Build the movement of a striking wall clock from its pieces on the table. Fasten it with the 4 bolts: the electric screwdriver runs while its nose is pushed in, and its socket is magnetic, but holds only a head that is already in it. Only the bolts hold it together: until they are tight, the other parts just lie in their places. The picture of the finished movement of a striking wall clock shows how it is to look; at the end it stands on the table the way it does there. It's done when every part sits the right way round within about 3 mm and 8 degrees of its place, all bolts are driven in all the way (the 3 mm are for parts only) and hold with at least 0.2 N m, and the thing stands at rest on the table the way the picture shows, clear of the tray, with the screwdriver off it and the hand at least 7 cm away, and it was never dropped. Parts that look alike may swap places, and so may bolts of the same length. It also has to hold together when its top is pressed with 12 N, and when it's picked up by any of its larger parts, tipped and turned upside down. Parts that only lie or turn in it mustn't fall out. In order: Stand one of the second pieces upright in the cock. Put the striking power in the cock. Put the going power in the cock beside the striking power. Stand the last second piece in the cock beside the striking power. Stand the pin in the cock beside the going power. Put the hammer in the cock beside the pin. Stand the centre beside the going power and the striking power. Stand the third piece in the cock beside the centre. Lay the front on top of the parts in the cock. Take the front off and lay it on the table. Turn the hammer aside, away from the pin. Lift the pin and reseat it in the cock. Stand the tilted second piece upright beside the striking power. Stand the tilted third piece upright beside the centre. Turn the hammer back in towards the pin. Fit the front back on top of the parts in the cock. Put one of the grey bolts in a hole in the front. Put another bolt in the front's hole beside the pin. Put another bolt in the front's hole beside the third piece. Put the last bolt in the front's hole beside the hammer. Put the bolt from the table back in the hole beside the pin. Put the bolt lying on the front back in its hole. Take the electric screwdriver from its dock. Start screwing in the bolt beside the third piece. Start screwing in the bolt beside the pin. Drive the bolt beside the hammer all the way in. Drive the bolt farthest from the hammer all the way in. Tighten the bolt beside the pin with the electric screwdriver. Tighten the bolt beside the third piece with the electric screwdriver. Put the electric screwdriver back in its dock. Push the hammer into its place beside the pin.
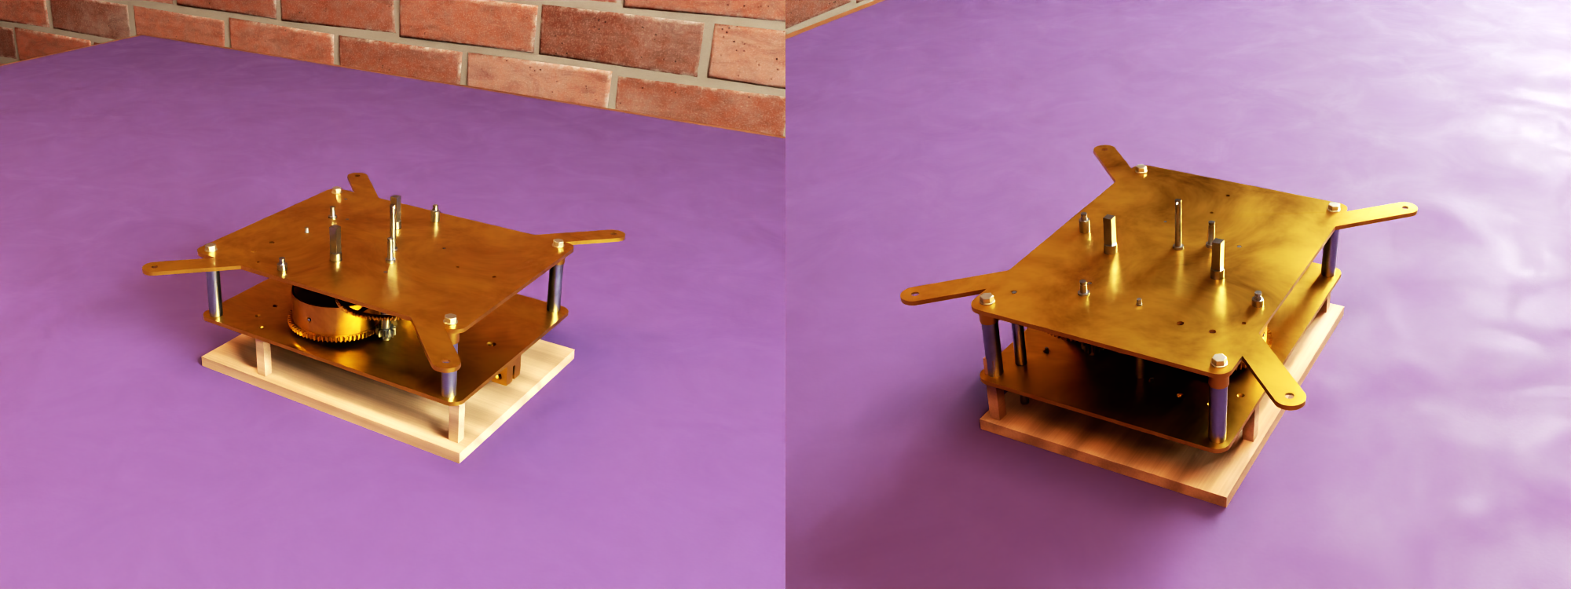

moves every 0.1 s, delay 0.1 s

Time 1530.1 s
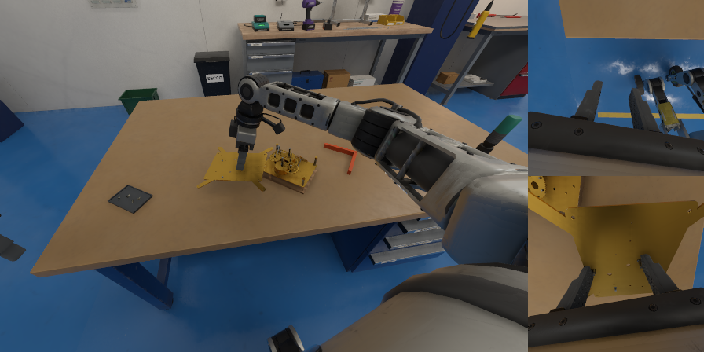C545 R480599363476597496505497400070e554548325 L392580283500600500600500495040e375538214 E475545

R472515488501494505500
R473517488501494504500
R475517489501494504500
R479517490501495504500
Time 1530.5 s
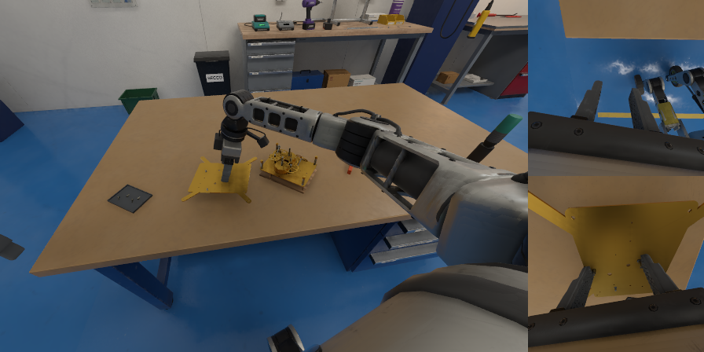C545 R468606358471595494514498401070e547553324 L392580283500600500600500495040e375538214 E475545

R484516492500497503500
R491516495500498502500
R497516498
R501516500e498504498
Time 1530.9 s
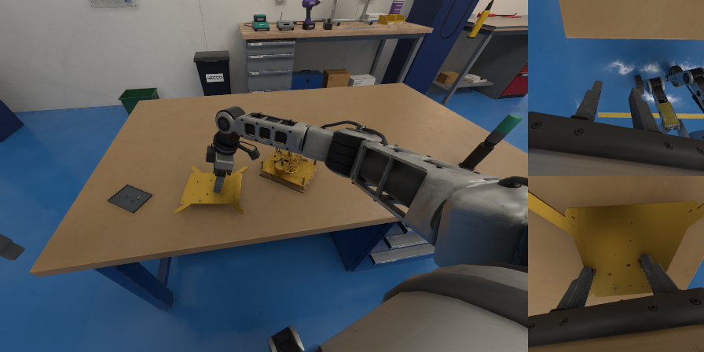C545 R462614355468594494519500402070e542557322 L392580283500600500600500495040e376538214 E475545

R501515500
R501509499
R500502499
hold
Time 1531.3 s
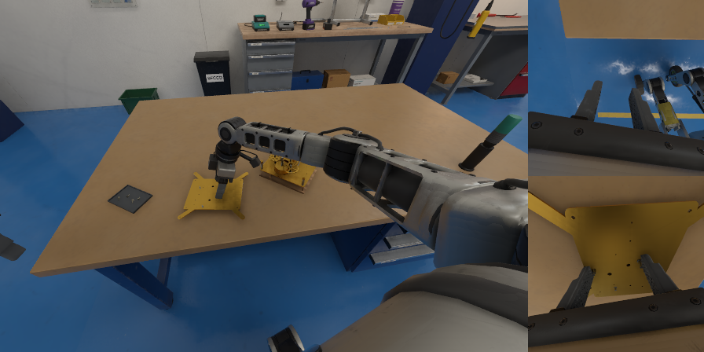C545 R463620355468594494519500402070e541560321 L392580283500600500600500495040e375538214 E475545

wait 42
R500499500
R500501500
R500505500
R500507501
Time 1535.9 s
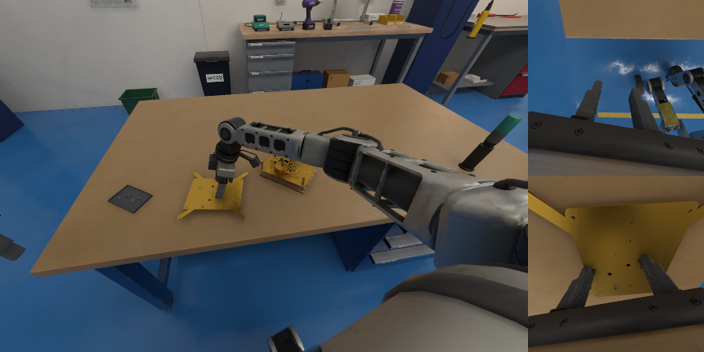C545 R463621355468594494519500402070e541560321 L392580283500600500600500495040e375538214 E475545

R500507501
R500506500
R500505500
hold
